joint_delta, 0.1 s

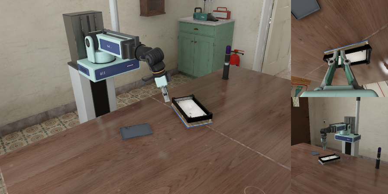R joints 0 90 28 27 11 -80 130, 604 47 115, 17 19 -97, -76 65 0, 5. Torso joints 605. Base. Camera 1396 -670 658, -72 53 -44, 61 79 -5

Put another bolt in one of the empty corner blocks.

R396509506506404410584495 B500500500
